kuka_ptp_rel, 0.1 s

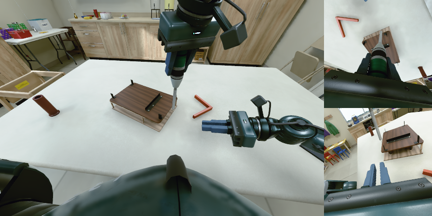R joints 55 81 -73 133 -34 28 -70, 342 -117 133, 18 94 -29, 97 -23 -13, 12. L joints 135 9 -99 93 -65 94 -72, 401 -1 302, 30 16 -94, -48 88 0, 37. Torso joints 265. Base. Head 6 45. Camera 110 8 435, 70 7 -71, 10 -99 0

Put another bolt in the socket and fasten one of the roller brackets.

R: PTP_REL {A1 1.52, A2 1.26, A3 0.24, A4 -2.62, A5 -1.02, A6 4.18, A7 7.34}
R: GRIP(7.9)
L: PTP_REL {A1 -1.22, A2 0.98, A3 -0.87, A4 -1.54, A5 -1.56, A6 -0.11, A7 -2.54}
L: GRIP(0.4)
